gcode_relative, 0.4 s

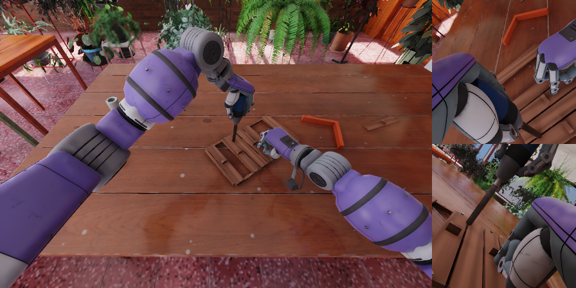R 552 -152 27, 47 27 -84, 73 42 54, 0, tips 21 44 81, 18 47 124, 6 44 75, -10 40 66. L 585 -63 142, 0 3 -100, -49 87 3, 27, tips 15 -27 124, 21 -69 125, 4 -68 124, -12 -65 121. Base. Head 0 50. Camera 182 0 478, 64 0 -77, 0 -100 0

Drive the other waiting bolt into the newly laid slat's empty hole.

T2 G91 G1 X1.2 Y0.2 Z-2.6 A0.0 B0.0 C0.0 S12.3
